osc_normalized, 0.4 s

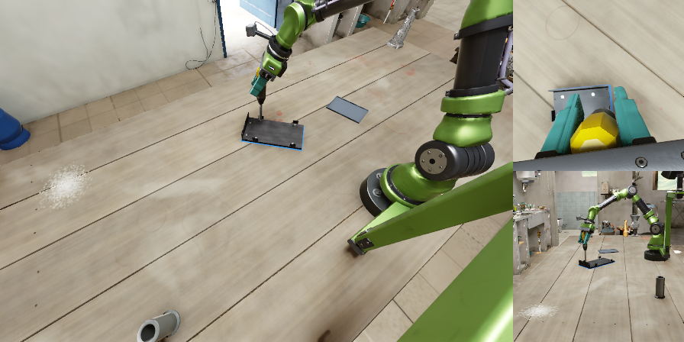R 502 163 154, 31 37 -88, 77 -64 0, 36. Camera 37 463 531, 43 -28 -85, -55 -84 0

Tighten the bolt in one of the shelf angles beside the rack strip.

[0.001, 0.003, -0.010, 0.000, 0.000, 0.000, 0.44]
